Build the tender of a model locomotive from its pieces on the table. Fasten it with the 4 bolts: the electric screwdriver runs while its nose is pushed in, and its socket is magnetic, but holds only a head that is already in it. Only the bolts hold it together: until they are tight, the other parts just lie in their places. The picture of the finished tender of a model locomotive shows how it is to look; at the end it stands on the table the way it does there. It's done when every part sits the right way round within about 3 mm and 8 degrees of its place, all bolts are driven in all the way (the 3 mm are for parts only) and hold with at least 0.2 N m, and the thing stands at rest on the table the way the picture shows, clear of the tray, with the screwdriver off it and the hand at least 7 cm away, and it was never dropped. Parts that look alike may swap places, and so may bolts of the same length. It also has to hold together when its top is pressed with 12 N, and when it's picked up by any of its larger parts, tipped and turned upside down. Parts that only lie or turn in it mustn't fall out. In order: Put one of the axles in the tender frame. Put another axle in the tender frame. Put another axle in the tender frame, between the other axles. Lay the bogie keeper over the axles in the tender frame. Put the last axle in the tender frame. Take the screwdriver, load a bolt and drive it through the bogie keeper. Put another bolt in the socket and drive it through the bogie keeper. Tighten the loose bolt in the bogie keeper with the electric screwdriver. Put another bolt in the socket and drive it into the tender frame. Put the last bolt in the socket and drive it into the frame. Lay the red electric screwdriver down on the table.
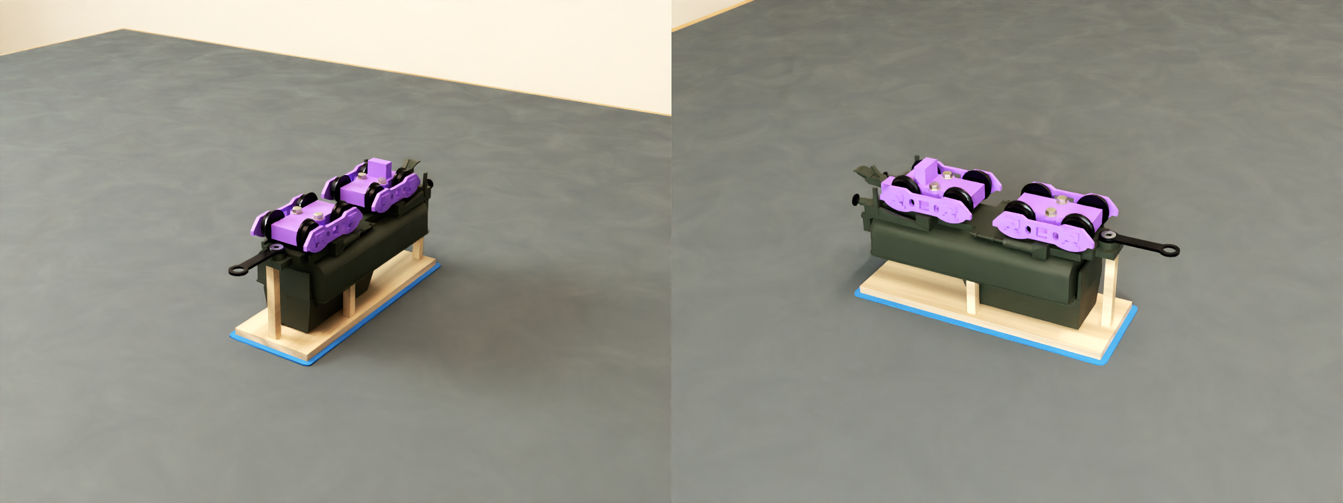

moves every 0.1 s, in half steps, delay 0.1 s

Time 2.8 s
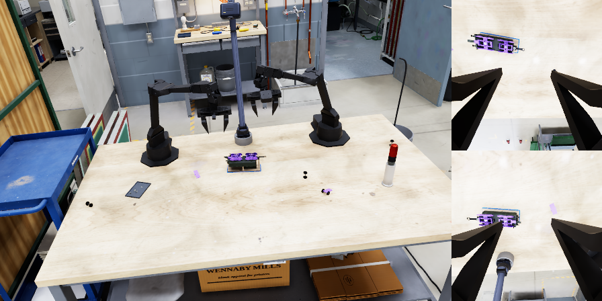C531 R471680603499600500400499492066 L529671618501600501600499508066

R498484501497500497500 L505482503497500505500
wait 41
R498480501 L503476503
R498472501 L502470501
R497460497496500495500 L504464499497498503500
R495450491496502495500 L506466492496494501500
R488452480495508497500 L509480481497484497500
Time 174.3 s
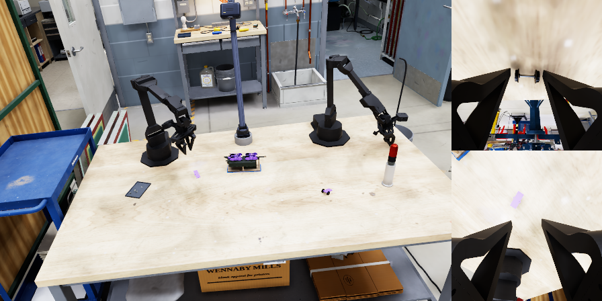C531 R435705605501600505451505413040 L691740647538592498501502600044

L515474496
L512476497
hold
hold
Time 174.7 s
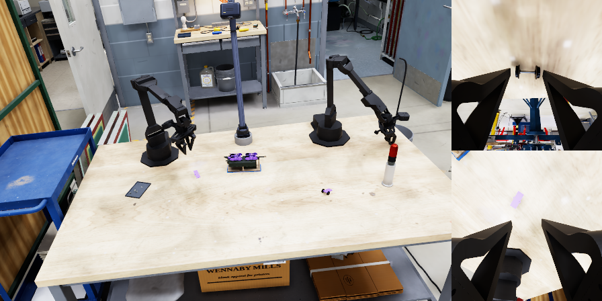C531 R435705605501600505451505413040 L692739647537593498501501600044

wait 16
L511480495
L507488496497500497500
L503494497499500498494
L501496498
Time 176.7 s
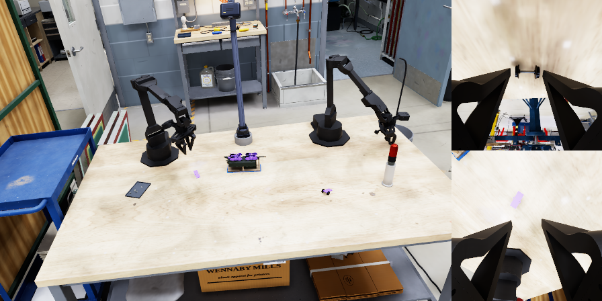C531 R435705605501600505451505413040 L692739647537593499501501600044

L501496498499500498494
L501496498
L501496498499500498494
hold
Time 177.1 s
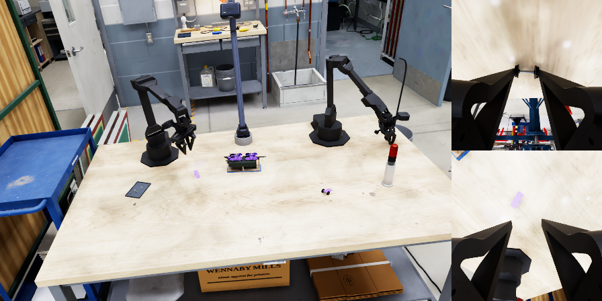C531 R435705605501600505451505413040 L692739647537593499501501600032

L501496498499500498494
hold
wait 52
R501482498496500495500 L505488496
R503468497494500493500 L509474495497500497500
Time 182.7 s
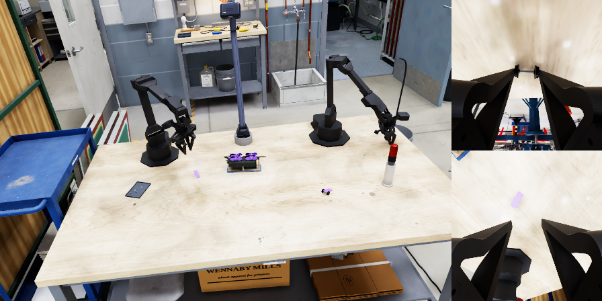C531 R435705605501600505451505413040 L692739647537593499501501600032

R505456496 L510458491496502495500
R507444496494502493500 L510440485496504493500
R512450497499508496500 L506422471496510493500
R516468498504516499497 L498410455498520494500
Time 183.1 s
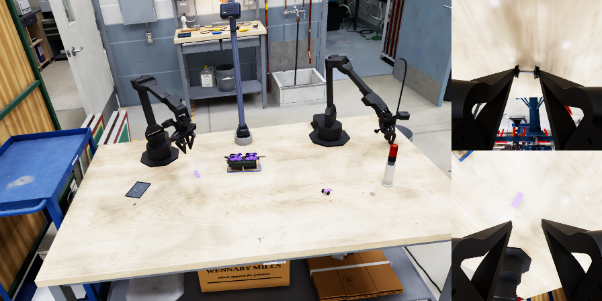C531 R435702605501600505451505413040 L691736647536593499502500600032

R522498496512528505507 L487406433501532496500
R527534494520540511500 L475402411505542496500
R532568495526550518500 L462408394508550498500
R535590498527558522495 L450418383509556502500
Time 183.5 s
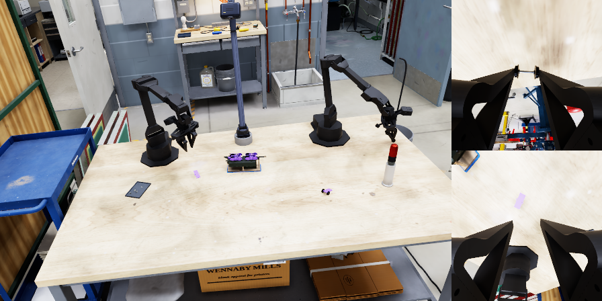C531 R437702605500599510440508421037 L689726640535594497515498599032

R531600506525560524500 L442426381509560504500
R522604512524556526500 L435432381509560504500
R515596515519546524500 L428440385509560504500
R507582517516534518500 L420444387507558504500
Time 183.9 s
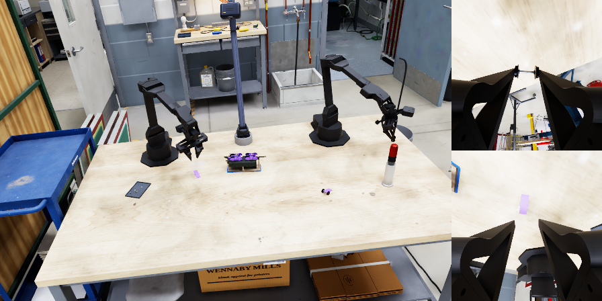C531 R441716606493596525417508445032 L681716623531595493545492589032

R504560515510522512500 L416446393507558504500
R501540512 L410446394507558502500
L403446399507558502500
R502512506 L396448403505556503500
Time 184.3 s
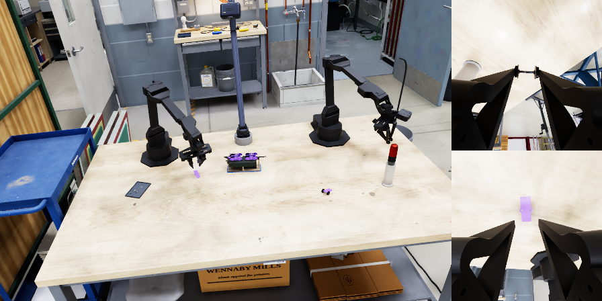C531 R442727608489594533409504459032 L668709607525596490570489571032

L390450406505556503500
L388454411505556503500
L384458419505556503500
L379458426505554503500
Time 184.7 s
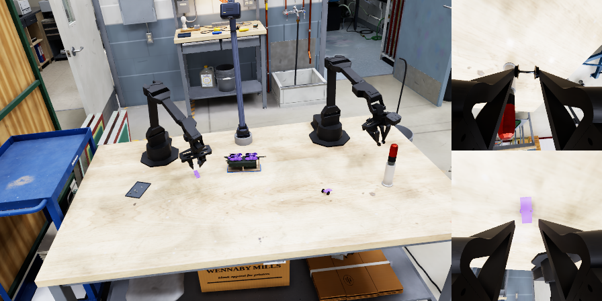C531 R442729608489593534409503460032 L653703593520597487588488546032

L375460433505554503500
L371462441505554503500
L366466446505554503500
L360470452505554503500
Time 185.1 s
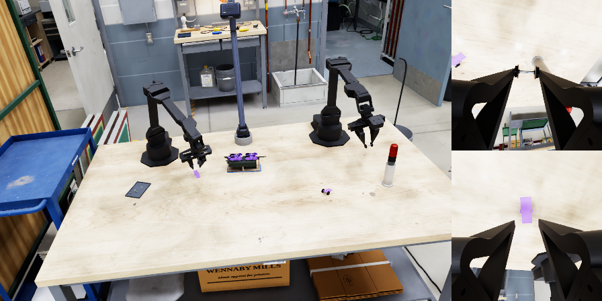C531 R442729608489593534409503460032 L632697582514598486598488514032

L353474458505552503500
L350476463505552503500
L351478471503552503500
L352480477503552503500
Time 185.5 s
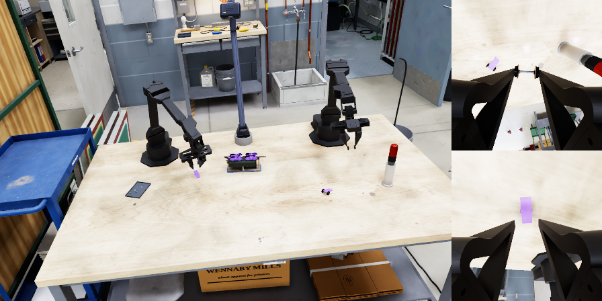C531 R442729608489593534409503460032 L610695576509599487599490486032

L352482484503550503500
L352486490502550501500
L352488498502550501500
L354492504502550501500
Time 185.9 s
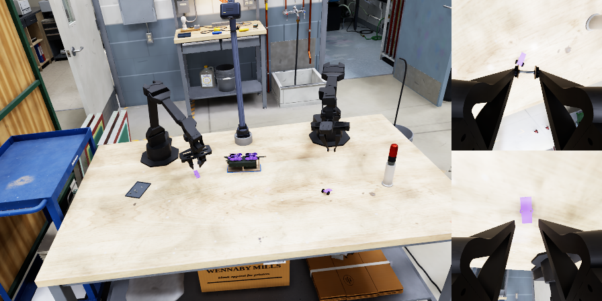C531 R442729608489593534409503460032 L591694573505599488593491463032

L354494512503548503500
L354496520503548503500
L354496529503548503500
L354500535502548501500
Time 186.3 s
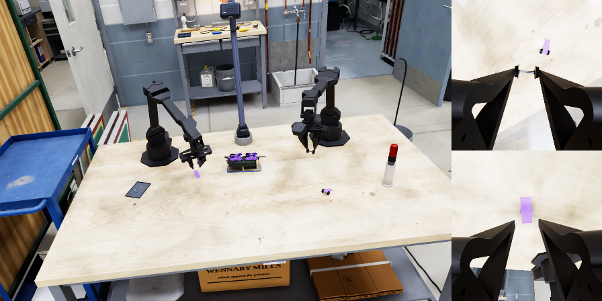C531 R442729608489593534409503460032 L570694574501600491580493441032

L356502543502546501500
L358504548502546501500
L360504556503546503500
L364504563503546503500
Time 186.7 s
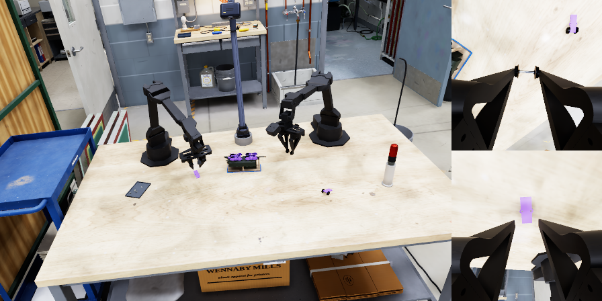C531 R442729608488593534409503460032 L546697581499600494561495421032

L368508570503544503500
L376512575502544501500
L381518577502544501500
L382520581502544501500
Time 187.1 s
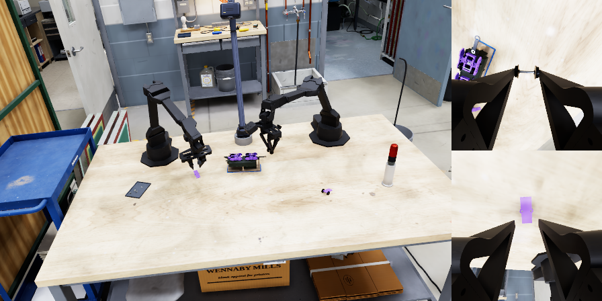C531 R442729608488593534409503460032 L526700591498600497541498409032

L385522586503542503500
L389522594503542503500
L396522596503540503500
L406522595503538503500
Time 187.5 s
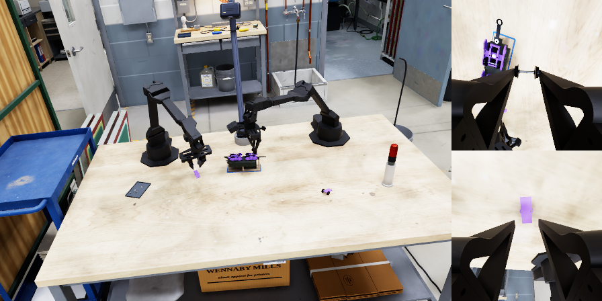C531 R442729608488593534409503460032 L511705602498600500522500402032

L421524587502534501500
L440528573502528501500
L457520554501520502500
L472502533498512507500
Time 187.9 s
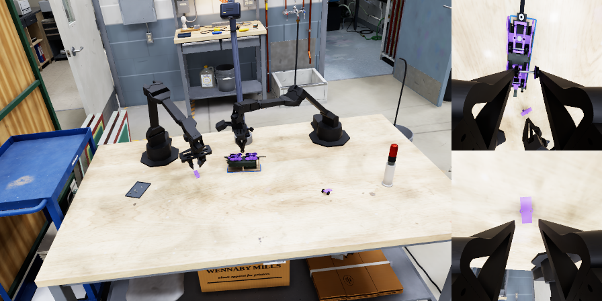C531 R442729608488593534409503460032 L499711615499600502504502400032

L483486515
L491482507
hold
hold
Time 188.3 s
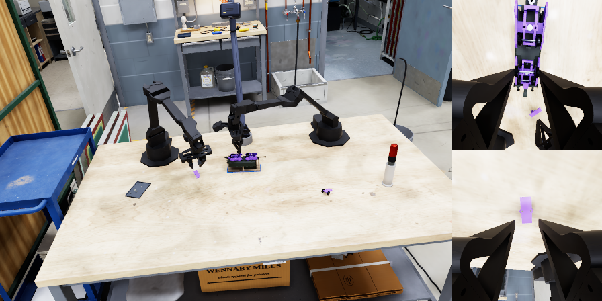C531 R442729609488593534409503460032 L495714619499600502499502400032

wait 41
L496472501
L498466499496500507500
L499462496496500509500
L498462494494500510500
L498464494495500512500
L498466492
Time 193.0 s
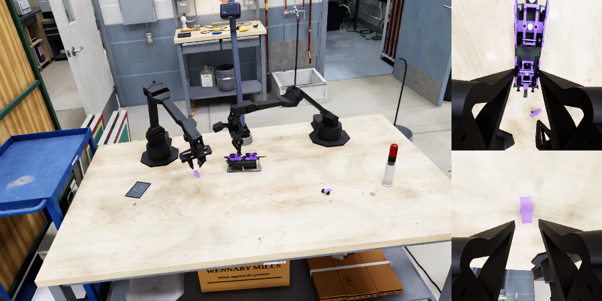C531 R442729609488593534409503460032 L495715619499600502499502400032

L498466492
L498462492
L498458494
hold
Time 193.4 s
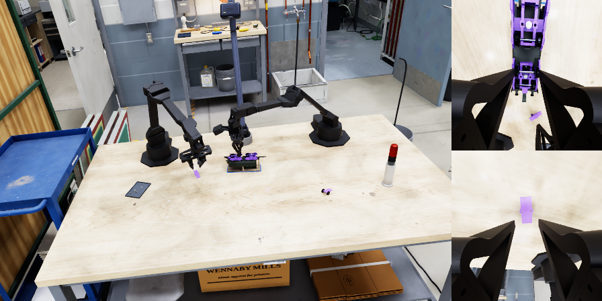C531 R442729609488593534409503460032 L495719618498600502499502400032

hold
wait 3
L497444497
hold
hold
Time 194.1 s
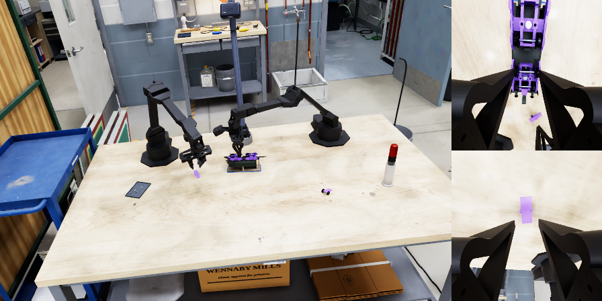C531 R442729609488593534409503460032 L495719618498600502499502400032

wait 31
L497446497
L495448497
L495450497
L496454499
L496456499
L496458501
L496458501
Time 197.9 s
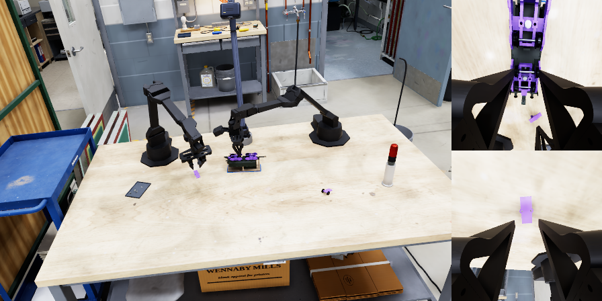C531 R442729609488593534409503460032 L495720618498600502499502400032

L496458501
L496456501
L494456502
hold
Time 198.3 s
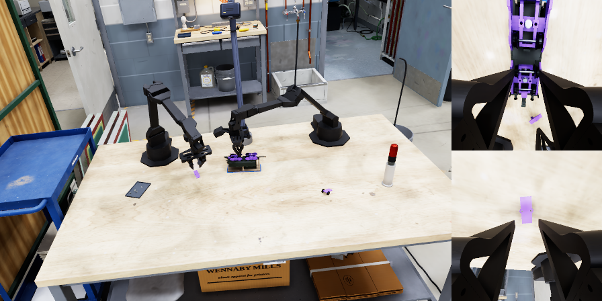C531 R442729609488593534409503460032 L495722618498600502499502400032

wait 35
L496458501
hold
hold
hold
hold
hold
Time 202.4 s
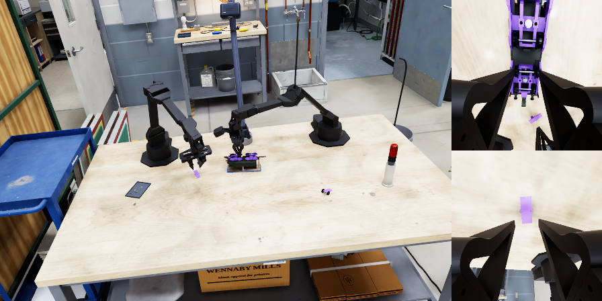C531 R442729609488593534409503460032 L495721618497600502499502400032

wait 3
L496456501
L496454501
L494452502
L494450502
L494448500
L491448498
hold
L493456496
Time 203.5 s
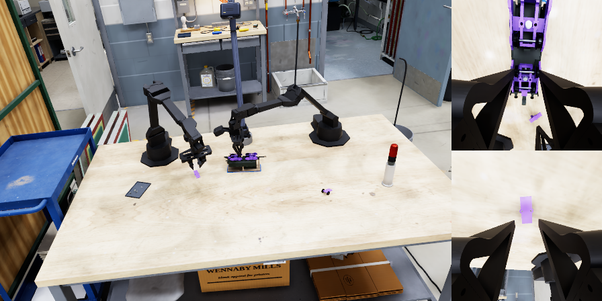C531 R442729609488593534409503460032 L495720618497600502499502400032

hold
L493462498
hold
hold
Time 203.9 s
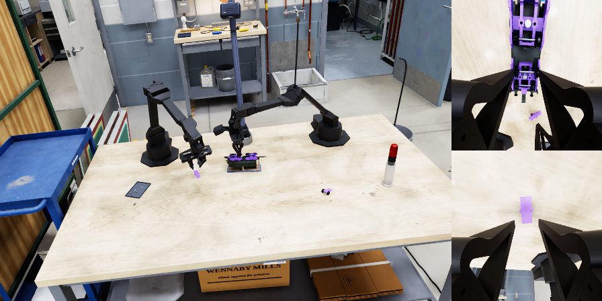C531 R442729609488593534409503460032 L495719618497600502499502400032

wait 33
L496468499
L496468501
L497468503
L499468504
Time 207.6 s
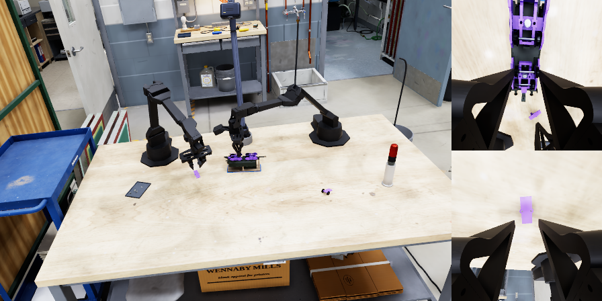C531 R442729609488593534409503460032 L495719618497600501499501400032

hold
L497464505
hold
hold
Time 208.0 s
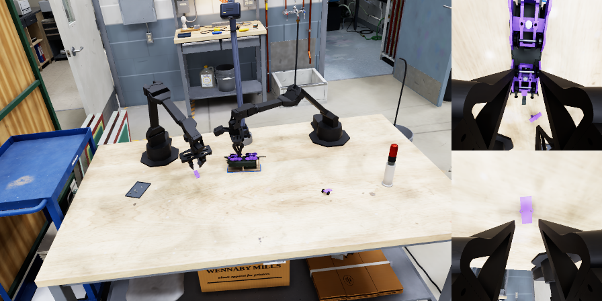C531 R442729609488593534409503460032 L495720618497600502499502400032

hold
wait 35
L496456501
L494460502
L496462501
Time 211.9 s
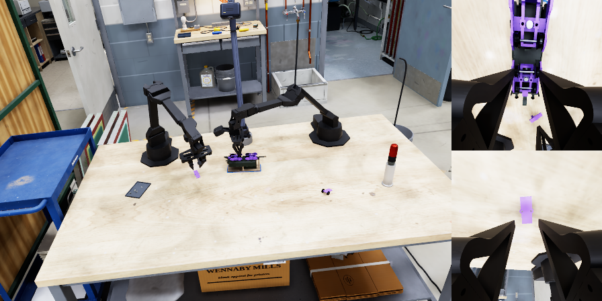C531 R442729609488593534409503460032 L495721619498600502499502400032

L496464501
L497464503
L494462502
L494460502
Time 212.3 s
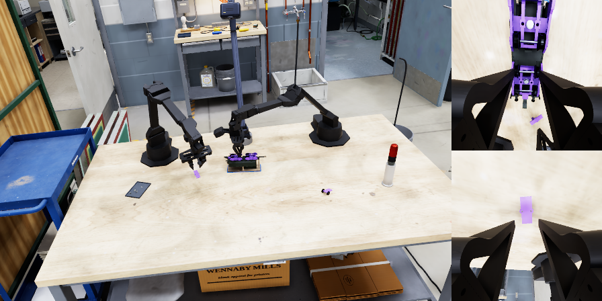C531 R442729609488593534409503460032 L496722619498600502499502400032

L494460502
hold
hold
hold
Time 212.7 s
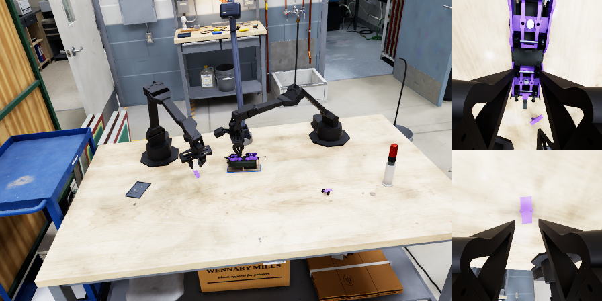C531 R442729609488593534409503460032 L496723619497600502499502400032

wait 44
L496458499
L496456499
L495454497496500507514
L495454497496500507508
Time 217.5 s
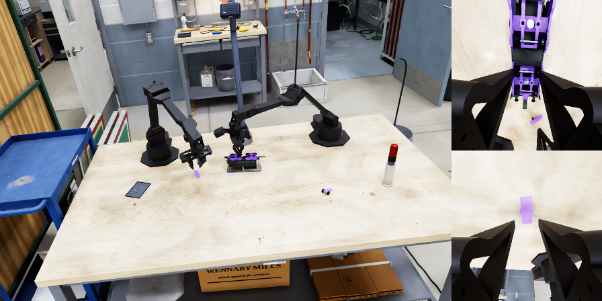C531 R442730609488593534409503460032 L495723619497600502499502400032

hold
hold
hold
hold
hold
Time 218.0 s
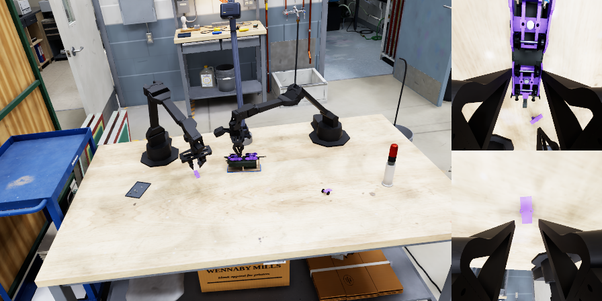C531 R442730609488593534409503460032 L496722619497600502499502400040

hold
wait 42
L495466497497500505500
L495468497
L495468497499500502500
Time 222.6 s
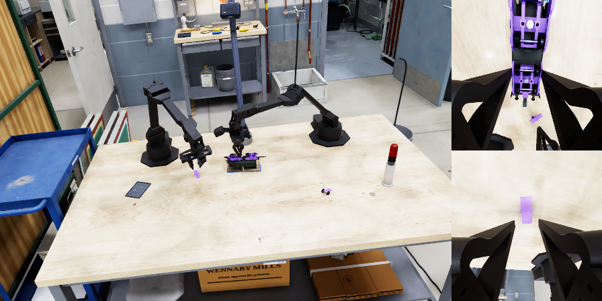C531 R442730609488593534409503460032 L496721619497600502499502400040

L496470499
L496470499
L495470497
hold
